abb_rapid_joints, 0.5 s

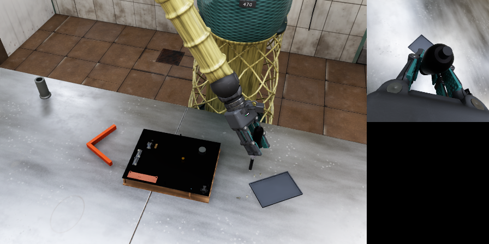R joints 122 12 29 119 -3 18 -50, 684 59 905, 38 52 -76, 80 -61 -2, 29. Torso joints 697. Base. Camera 1410 -82 1762, -68 -9 -73, -13 99 0
MoveAbsJ [121.5,12.2,29.4,118.8,-2.9,18.1,-50.1], vmax, fine, tool0;
g_MoveTo 29.0;
Set_torso [697.3];
Set_base [0.0,0.0,0.0];

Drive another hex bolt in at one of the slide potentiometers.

MoveAbsJ [128.3,14.6,26.4,123.4,3.1,20.3,-48.4], vmax, fine, tool0;
g_MoveTo 0.0;
Set_torso [696.5];
